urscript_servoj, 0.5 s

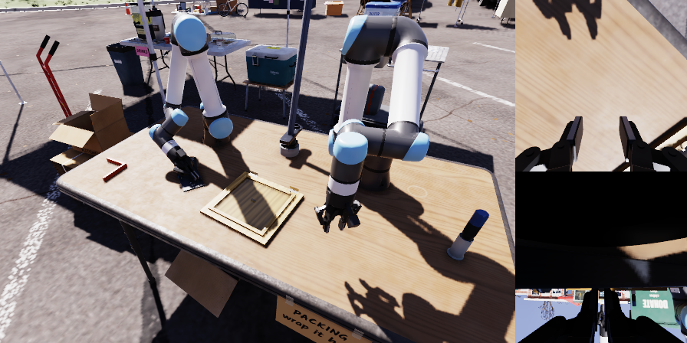R joints -41 10 151 120 40 43, 405 -302 29, 20 85 -49, -97 23 0, 6. L joints -9 2 118 120 90 -150, 532 361 151, 0 0 -100, 63 -78 0, 40. Camera 1122 430 773, -70 -39 -60, -47 88 -3
servoj([-0.7233, 0.1717, 2.6335, 2.1016, 0.7050, 0.7422]) # right
rq_move(236) # right
servoj([-0.1603, 0.0427, 2.0537, 2.0950, 1.5705, -2.6227]) # left
rq_move(136) # left

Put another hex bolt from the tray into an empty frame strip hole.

servoj([-0.4554, -0.0669, 2.5102, 1.9785, 0.8766, 0.9363]) # right
